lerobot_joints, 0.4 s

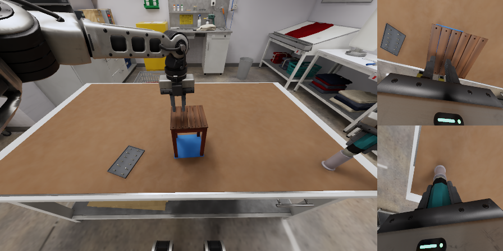R joints 87 74 -97 52 -84 81 -148, 404 -633 148, 0 0 -100, 82 57 0, 34. L joints 108 10 -111 69 -67 81 58, 517 38 242, -1 0 -100, 8 -100 0, 25. Torso joints 413. Base. Head 0 44. Camera 122 0 530, 72 0 -70, 0 -100 0
{"right_j1.pos": 86.5, "right_j2.pos": 74.3, "right_j3.pos": -97.0, "right_j4.pos": 51.6, "right_j5.pos": -84.2, "right_j6.pos": 81.4, "right_j7.pos": -147.5, "right_grip.pos": 31, "left_j1.pos": 107.5, "left_j2.pos": 10.4, "left_j3.pos": -110.7, "left_j4.pos": 69.1, "left_j5.pos": -67.1, "left_j6.pos": 80.6, "left_j7.pos": 58.4, "left_grip.pos": 23, "t1.pos": 413.1, "forward.pos": 0.0, "left.pos": 0.0, "turn_left.pos": 0.0, "pan.pos": -0.1, "tilt.pos": 44.1}

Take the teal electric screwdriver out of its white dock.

{"right_j1.pos": 90.6, "right_j2.pos": 75.2, "right_j3.pos": -95.5, "right_j4.pos": 52.8, "right_j5.pos": -86.8, "right_j6.pos": 86.1, "right_j7.pos": -147.0, "right_grip.pos": 1, "left_j1.pos": 107.6, "left_j2.pos": 10.4, "left_j3.pos": -110.7, "left_j4.pos": 69.2, "left_j5.pos": -67.1, "left_j6.pos": 80.6, "left_j7.pos": 58.4, "left_grip.pos": 23, "t1.pos": 413.2, "forward.pos": 0.0, "left.pos": 0.0, "turn_left.pos": 0.0, "pan.pos": -0.1, "tilt.pos": 44.1}
